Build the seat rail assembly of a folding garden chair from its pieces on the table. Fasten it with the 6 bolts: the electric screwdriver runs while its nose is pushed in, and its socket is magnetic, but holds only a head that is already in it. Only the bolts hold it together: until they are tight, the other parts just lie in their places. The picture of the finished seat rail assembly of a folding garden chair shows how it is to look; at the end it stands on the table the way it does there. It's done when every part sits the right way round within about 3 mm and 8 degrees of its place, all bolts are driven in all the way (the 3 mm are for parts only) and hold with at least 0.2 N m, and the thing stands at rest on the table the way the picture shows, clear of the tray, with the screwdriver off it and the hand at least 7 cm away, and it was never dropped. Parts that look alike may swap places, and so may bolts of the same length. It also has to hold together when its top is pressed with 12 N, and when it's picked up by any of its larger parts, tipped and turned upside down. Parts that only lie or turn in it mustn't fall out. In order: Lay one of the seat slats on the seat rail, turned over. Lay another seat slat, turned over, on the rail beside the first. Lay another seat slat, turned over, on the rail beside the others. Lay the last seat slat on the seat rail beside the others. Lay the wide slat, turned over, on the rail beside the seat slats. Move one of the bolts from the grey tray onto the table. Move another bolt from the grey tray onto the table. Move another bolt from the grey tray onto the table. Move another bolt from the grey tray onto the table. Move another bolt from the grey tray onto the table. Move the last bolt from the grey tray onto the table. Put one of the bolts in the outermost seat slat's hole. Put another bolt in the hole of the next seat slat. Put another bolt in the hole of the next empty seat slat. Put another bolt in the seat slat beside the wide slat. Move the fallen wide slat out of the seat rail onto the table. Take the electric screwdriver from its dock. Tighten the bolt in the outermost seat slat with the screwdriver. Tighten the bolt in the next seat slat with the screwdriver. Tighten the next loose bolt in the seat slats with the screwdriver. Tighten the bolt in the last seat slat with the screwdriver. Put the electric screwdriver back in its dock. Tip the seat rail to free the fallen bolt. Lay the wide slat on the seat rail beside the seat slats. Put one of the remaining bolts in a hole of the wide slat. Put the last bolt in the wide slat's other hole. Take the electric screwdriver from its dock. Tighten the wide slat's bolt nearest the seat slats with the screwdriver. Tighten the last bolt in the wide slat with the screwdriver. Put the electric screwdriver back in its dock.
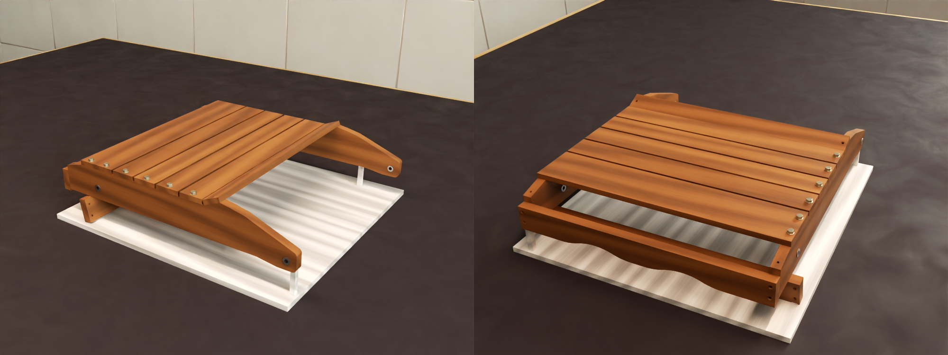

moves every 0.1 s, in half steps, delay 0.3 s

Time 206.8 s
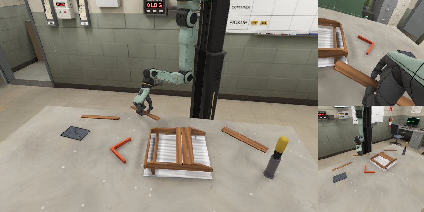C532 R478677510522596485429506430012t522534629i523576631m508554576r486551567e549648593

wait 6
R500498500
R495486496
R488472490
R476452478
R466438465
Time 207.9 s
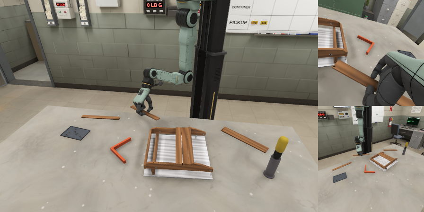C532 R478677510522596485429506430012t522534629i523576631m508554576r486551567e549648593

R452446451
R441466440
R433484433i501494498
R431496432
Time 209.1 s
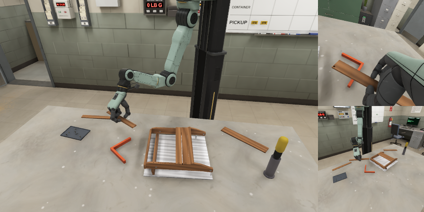C532 R445667477523596486429507430012t522535629i523577631m508554576r486551567e513639562

R497514498
hold
hold
hold
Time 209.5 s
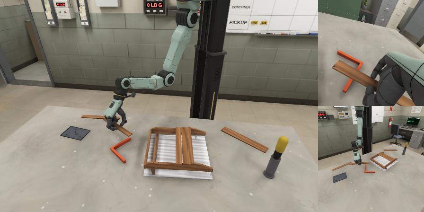C532 R441677473523596485429507430012t522535629i523577631m508554576r486551567e511638560

hold
hold
hold
hold
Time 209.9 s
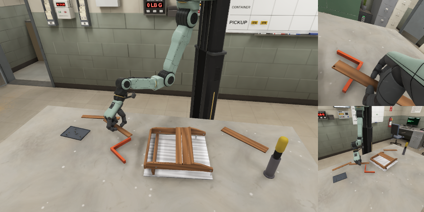C532 R441677473522596485428506431012t522535629i523577631m508554576r486551567e512638560

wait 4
R500506500t501504498
R500516500500502500500
R501530498
R501544498499502502500
R500546497
R501538498499502502500
R501526498i501494497
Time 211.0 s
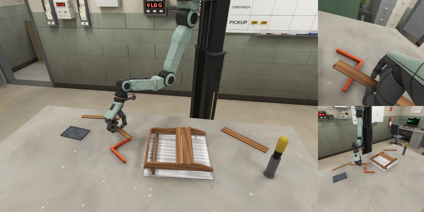C532 R441681473522596485428506431012t523535629i523577631m508554576r486551567e512638561

R500518500
R500512500
hold
hold
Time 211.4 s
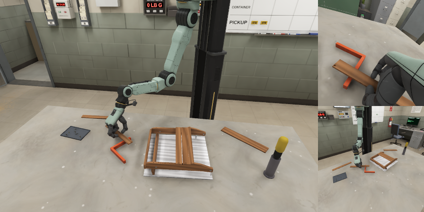C532 R441689472521596484427505432012t523535629i523577631m508554576r486551567e513639561

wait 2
Rt500503498i501495498
Rt500501500i500498500
Rt500499500i500501500
hold
Rt500499500
Rt500498500i500501500
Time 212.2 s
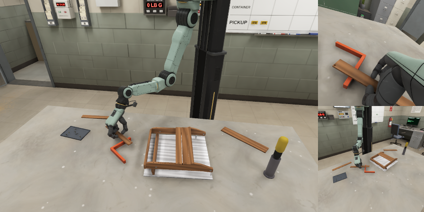C532 R441690472521596484427504432012t523534629i524577631m508554576r486551567e513639561

Rt500496501i499503500
Rt500492501i499508500m500499504r500499503
Rt499491502i499510500m500499507r500498507
Rt499495500i499507500m500500507r500497508
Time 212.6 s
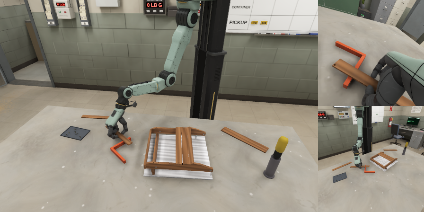C532 R441691472521596484427505432014t523533628i523578631m508554576r486551567e513639561

Rt499499499m500500507r500498507
Rm500500506r500499505
R500498500m500499505r500500503
R500490500i500499500
